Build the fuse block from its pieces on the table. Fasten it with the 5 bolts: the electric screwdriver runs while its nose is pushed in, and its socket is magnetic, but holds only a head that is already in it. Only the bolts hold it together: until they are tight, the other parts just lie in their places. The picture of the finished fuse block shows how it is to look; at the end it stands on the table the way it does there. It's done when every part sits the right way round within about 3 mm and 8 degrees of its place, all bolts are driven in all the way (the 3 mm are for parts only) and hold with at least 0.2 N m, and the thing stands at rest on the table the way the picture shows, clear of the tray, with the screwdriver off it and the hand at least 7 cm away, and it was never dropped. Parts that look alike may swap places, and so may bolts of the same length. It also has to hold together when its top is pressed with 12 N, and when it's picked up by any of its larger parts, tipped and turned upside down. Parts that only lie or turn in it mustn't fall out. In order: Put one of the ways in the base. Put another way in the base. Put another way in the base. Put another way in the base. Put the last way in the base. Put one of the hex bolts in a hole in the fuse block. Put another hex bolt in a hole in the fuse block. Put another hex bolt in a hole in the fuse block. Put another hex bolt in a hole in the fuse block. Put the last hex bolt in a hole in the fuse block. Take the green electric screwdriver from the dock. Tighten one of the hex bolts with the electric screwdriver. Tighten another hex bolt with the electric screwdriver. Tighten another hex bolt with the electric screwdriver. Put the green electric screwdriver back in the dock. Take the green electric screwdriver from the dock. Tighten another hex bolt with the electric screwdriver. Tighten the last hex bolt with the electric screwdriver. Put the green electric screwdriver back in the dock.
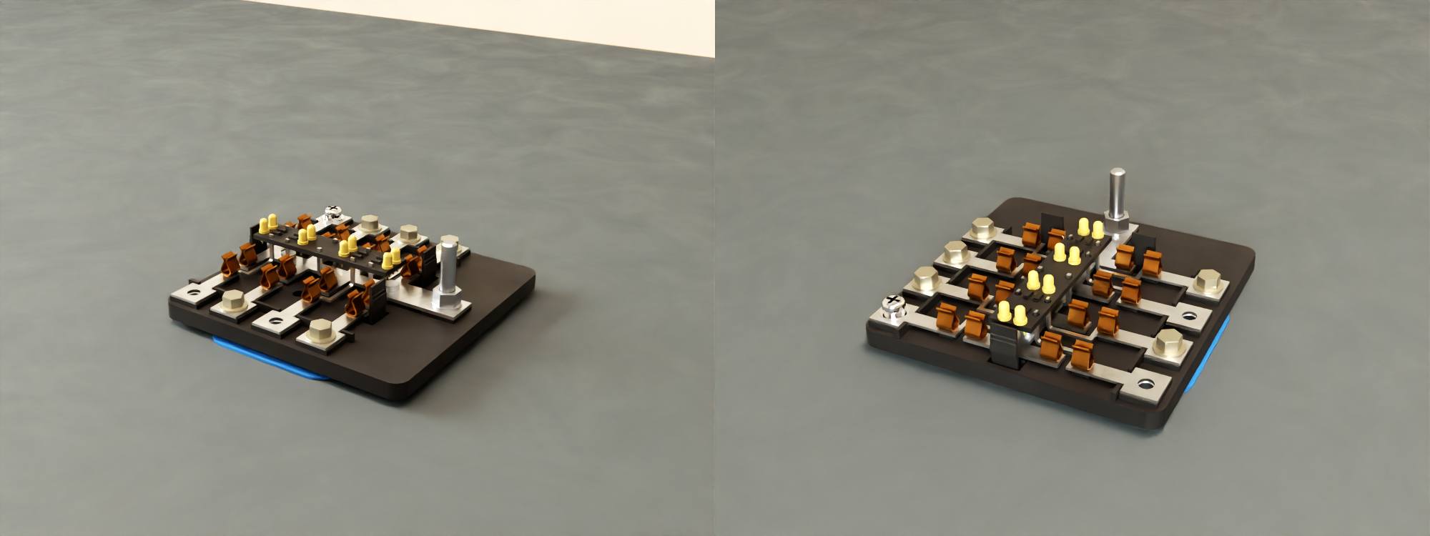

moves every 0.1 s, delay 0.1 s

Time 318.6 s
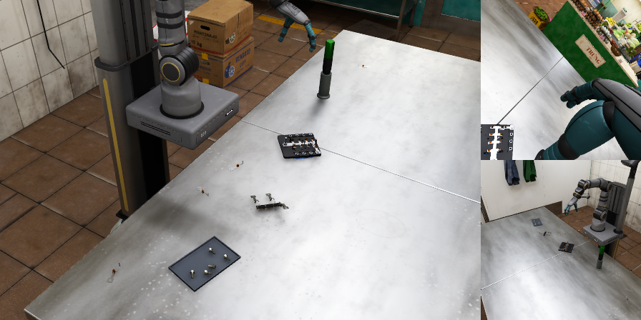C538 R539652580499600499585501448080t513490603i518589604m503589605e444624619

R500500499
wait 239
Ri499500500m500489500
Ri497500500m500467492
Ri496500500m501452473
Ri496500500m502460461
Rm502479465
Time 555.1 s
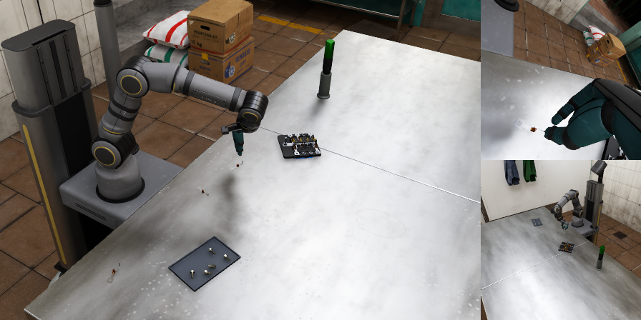C538 R499721547505599491471510595000t513530604i513549605m505536562e433659541

R497495500507491495500
hold
hold
hold
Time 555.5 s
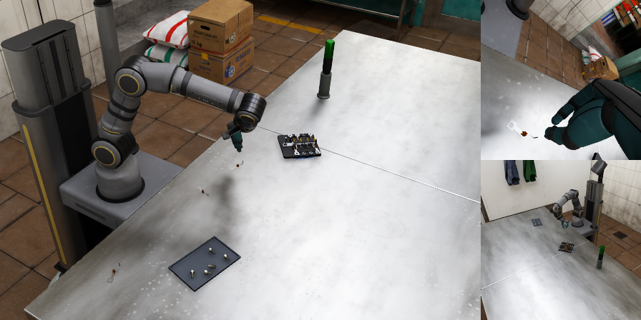C538 R498719548512599502459503591000t513530604i513549605m505536562e432659540

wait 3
Rt500499500i500501500
R500504499t500496500i499504500
R500510499
R500519499
R501525500i500501500
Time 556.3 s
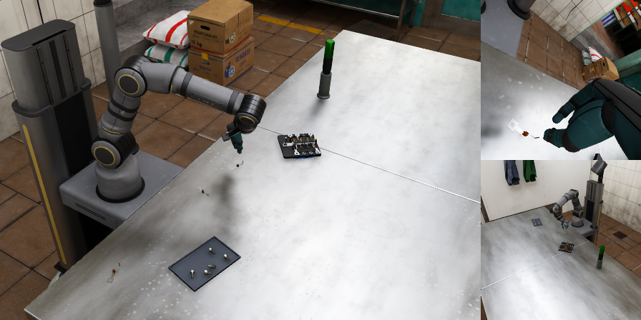C538 R498722548512599502459503591005t512527604i513552605m505536562e432659540

R500525500
R500520500
R500512499
R500506499
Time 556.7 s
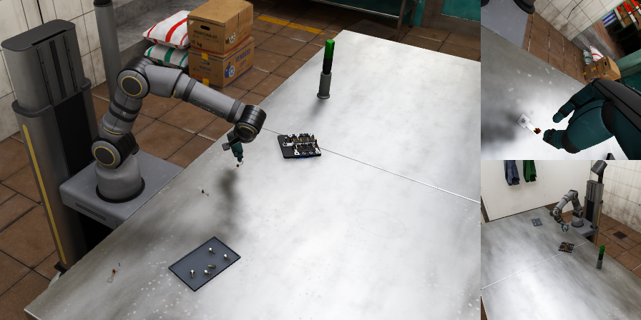C538 R498729548512599502459503591005t513526604i513552605m505536562e434660540

hold
hold
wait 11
R500501499
R500503499
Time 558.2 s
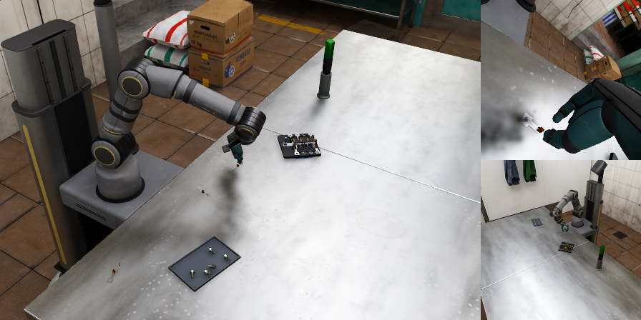C538 R498730548512599502459503591005t513526604i513552605m505536562e434660540

R500505499
R500506499
R500507499
R500507499
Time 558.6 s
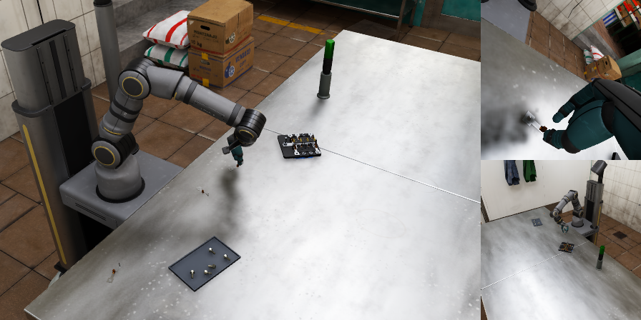C538 R498732548512599502459503591005t513526604i513552605m505536562e435660539

R499507499e503501503
R500506499
R500505499
R500504499
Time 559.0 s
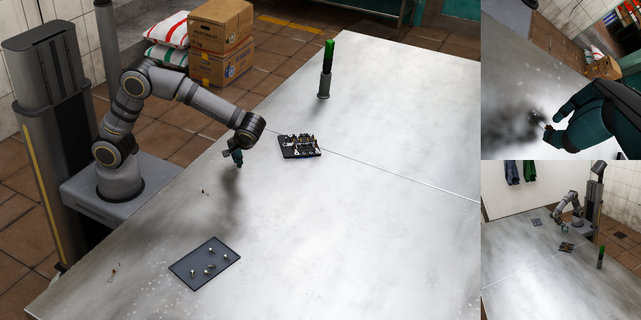C538 R498734548512599502459503591005t513526604i513552605m505536562e435661540

R500504499
R500504500
hold
R500499499
R500499499
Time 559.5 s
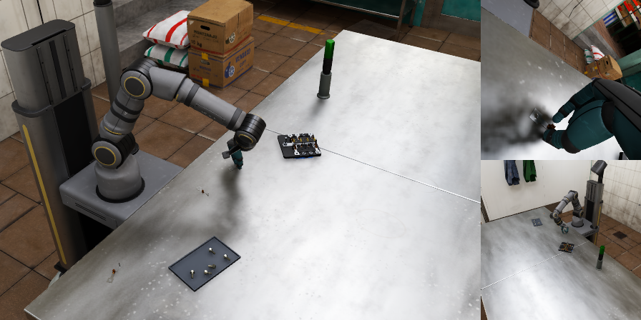C538 R498735548512599502459503591005t513526604i513552605m505536562e436661540

Ri499502501
hold
hold
hold
hold
Ri500501500
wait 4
Ri500501500
hold
hold
hold
Rt500505500i500495500
hold
Rt500505500i501494500
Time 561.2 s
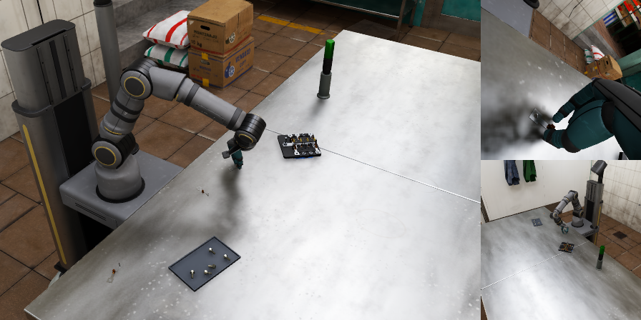C538 R498734548512599502459503591001t513529605i513550606m505536562e435661540

Rt500505500i501494500
Rt500504500i501494500
Rt500505500i501494499
Rt501503499
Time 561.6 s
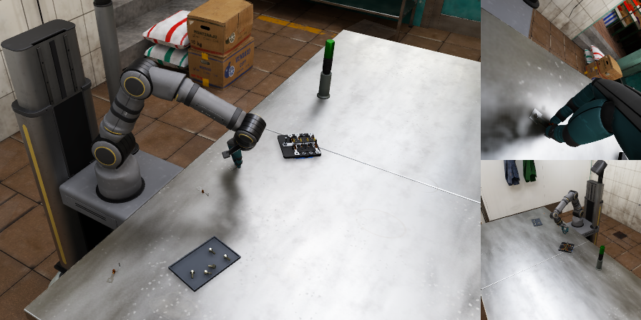C538 R498734548512599502459503591000t513532605i514547606m505536562e435661540

Ri501495498m500500498
hold
Rm500500498
Rt500504499i500497499m500500498
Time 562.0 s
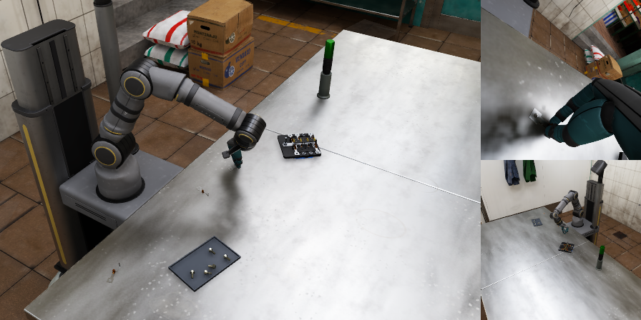C538 R498735548512599502459503591000t513532605i514546606m505536560e435661540

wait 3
R500495500t500503499
R500488500
R501477500500501501500
R503470501500503501500t500502499i500497499
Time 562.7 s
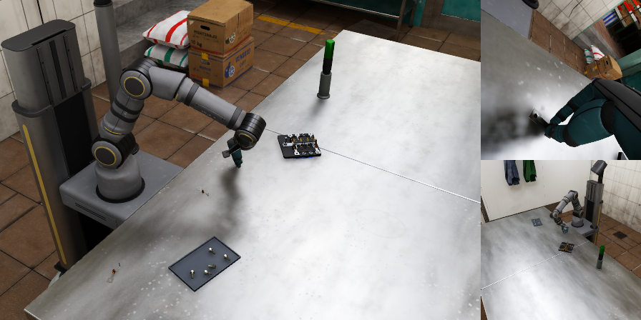C538 R498733548512599502459503591000t513532605i514546606m505536559e435661540

R509471504499508504500
R515478508499514506500m500500501
R520485511498519508500
R522489513498521509500i500498499
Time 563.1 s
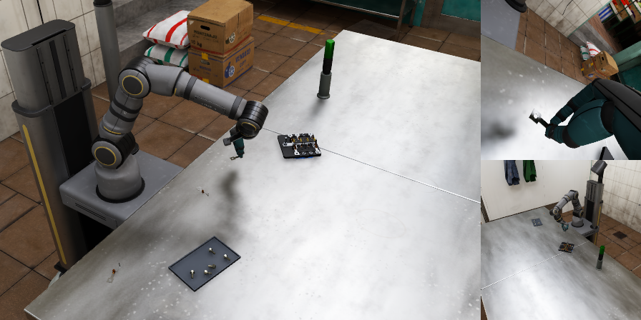C538 R501724549508600500468503595000t513532604i514546606m505536559e436661541

R522490513498522509500
R522491513499522509500
R522492513499522508500
R523494513499522508500
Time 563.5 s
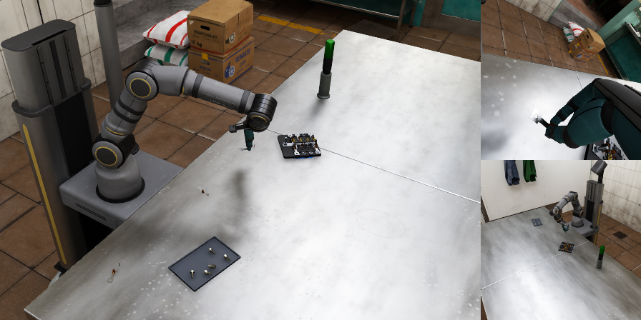C538 R508721554497600497492503600000t513532604i514546606m505536560e440663541

R523495513500522508500
R523496513501522509500
R522498512502522509500
R522499511502523509500
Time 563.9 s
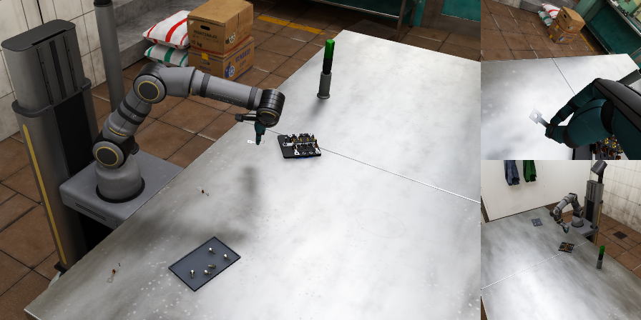C538 R515719558486599498516504599000t513532604i514546606m505536560e445666542

R522500512502523508500
R522500512502522508500
R522499512503522508500
R522500512504522508500
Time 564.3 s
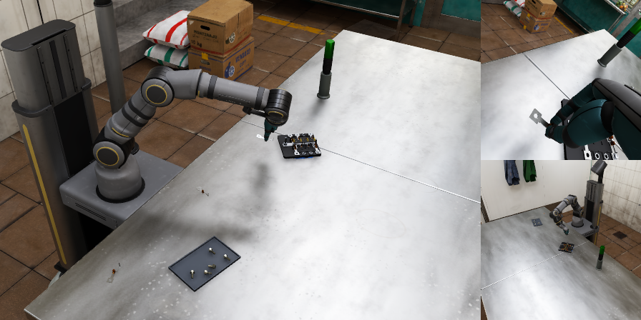C538 R522719562478597504537505593000t513532604i514546606m505536560e448668543

R522500511505522508500
R522500511505522507500
R522500510506522507500
R521500510506522507500
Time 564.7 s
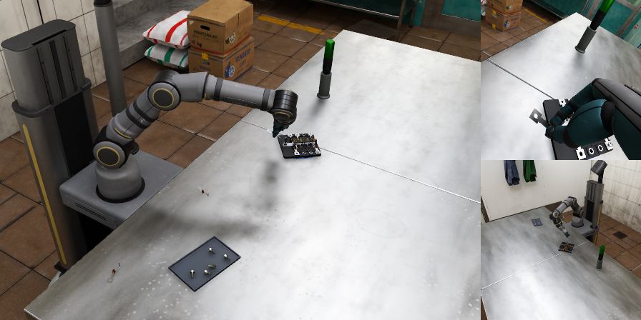C538 R529719567470594516561505579000t513532604i514546606m505536560e452671543

R521500510506522506500
R521501511506522506500
R521501511507522505500
R521503511508523505500
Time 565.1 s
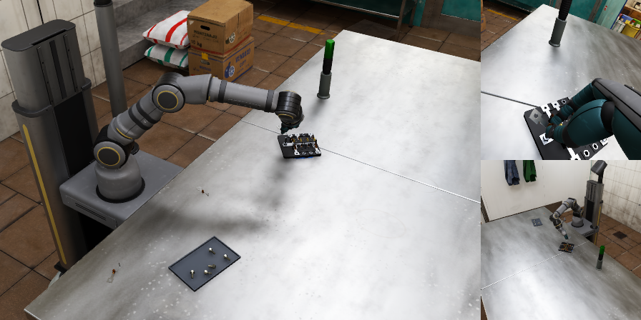C538 R536719571469590530578506562000t513532604i514546606m505536560e454673544

R521504511508523505500
R520505511508522505500
R520505510508522504500
R520506510508522503500
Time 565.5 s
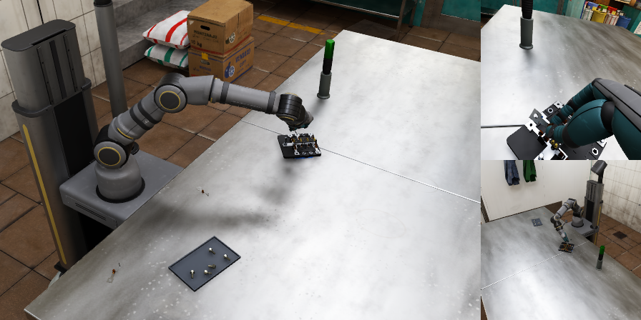C538 R543721575473585545591507541000t513532604i514546606m505536560e455674546

R519506510508521503500
R517506510508520502500e499499510
R514507508506517502500
R511507506505513501500
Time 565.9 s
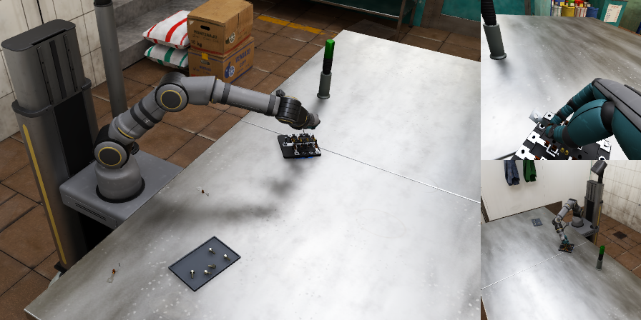C538 R549723579481580557597508522000t513532604i514546606m505536560e455674547

R507509503503508501500
R504510502
R501508500501502500500
hold
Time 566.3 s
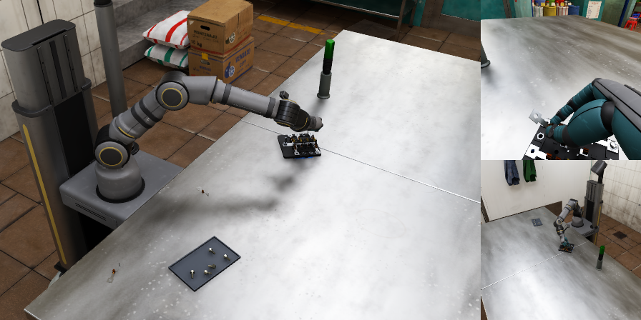C538 R553726581487577562599508511000t513532604i514546606m505536560e455675549

hold
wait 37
R500500500
R500503499502501500500
R499507499503502500500
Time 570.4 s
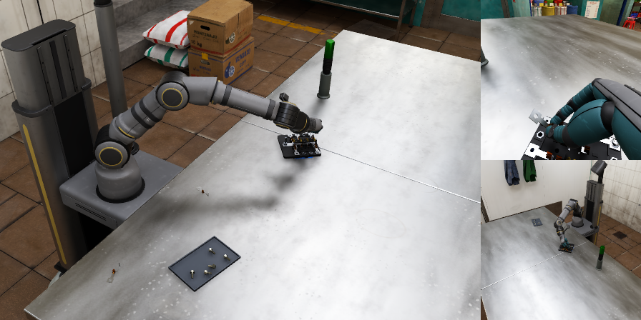C538 R553727581487577563599508510000t513532604i514546606m505536560e455674549

R499509498504502500500
R499508498
R499505498502501500500
R500502497
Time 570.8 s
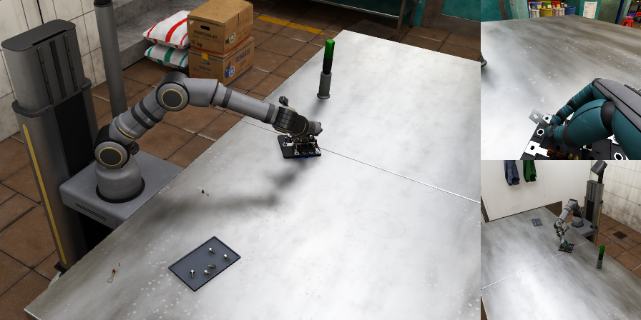C538 R553729581488575565599508509000t513532604i514546606m505536560e455675548

R500500497500501499500
R500499496498500499500
R500499496496500499500
R500499496495500500500
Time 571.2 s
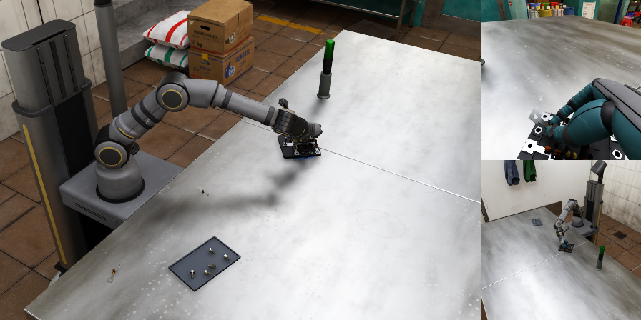C538 R553730580489575565599507508000t513532604i514546606m505536560e455674548

R500499497494500499500
R500499499493500499500
R499499500490500499500
R499500502487500498500
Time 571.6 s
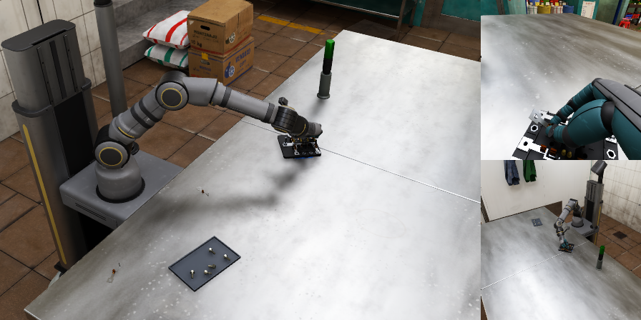C538 R553730579490580560599507508000t513532604i514546606m505536560e454674550

R499500502483500498500
R499500503480500497500
R499500503479500497500
R499500504478500497500
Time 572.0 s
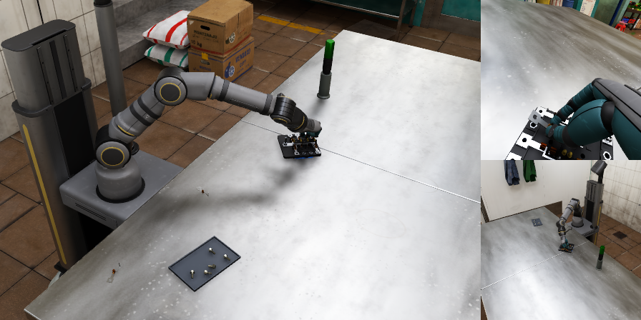C538 R553730579492590544600506507000t513532604i514546606m505536560e452672555

R499501503480500498500
R499500503481500498500
R499501502484500498500i500498500
R500500502486500498500
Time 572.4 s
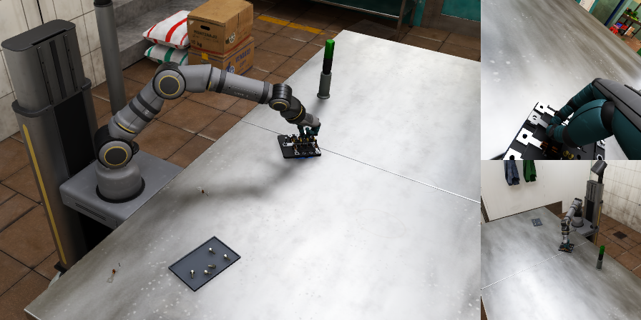C538 R552731580494597523600504505000t513533604i514545605m505536560e451672561

R500500502490500498500
R500500501493500499500
hold
Ri500498499
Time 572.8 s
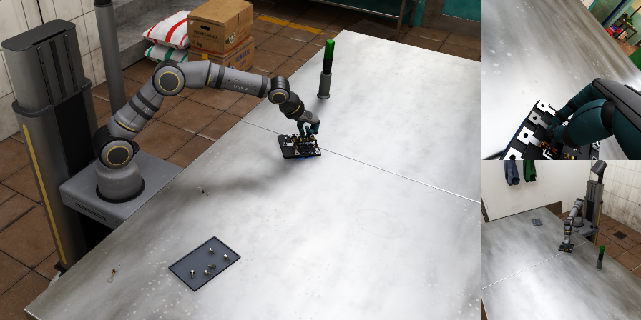C538 R553731580496599512600503505000t513533604i514545606m505536560e450672564

hold
hold
hold
hold
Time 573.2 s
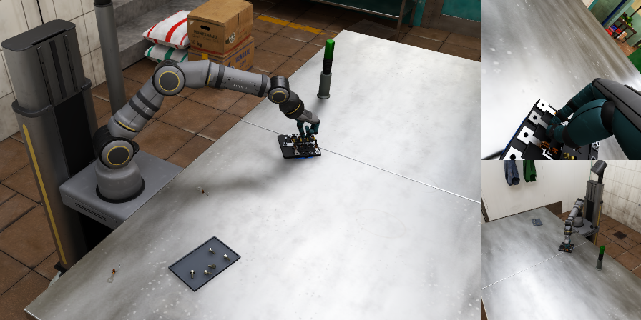C538 R553731580496599511600503505000t513533604i514545605m505536560e450673564

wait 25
Rt501501500
hold
hold
hold
